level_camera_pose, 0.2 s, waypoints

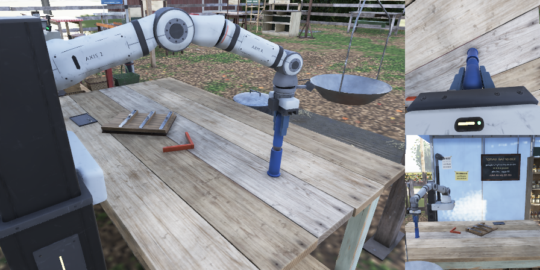R 261 400 868, 2 100 1, 29 0 -96, 32. Base. Camera 578, 0 44 90, 100 0 0
R565600467502600501529500404032 B500500500

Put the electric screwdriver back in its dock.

R565600467502600501529500404052
